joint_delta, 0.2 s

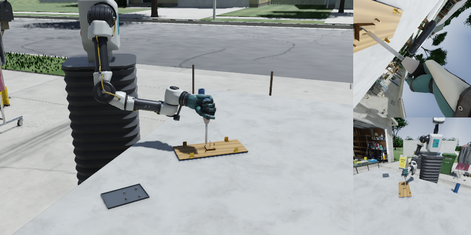R joints -5 20 85 -71 -36 5, 466 -478 187, 26 -96 -9, 96 27 -10, 0, tips 35 63 103, 20 37 68, 6 35 69, -9 32 63, -22 32 60. Torso joints 430. Base. Camera 208 -1821 692, 8 93 -35, 100 -9 -1

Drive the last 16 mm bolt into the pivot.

R499500499501500504500t499501499i501509487m499511493r499512491l500507487 B500500500
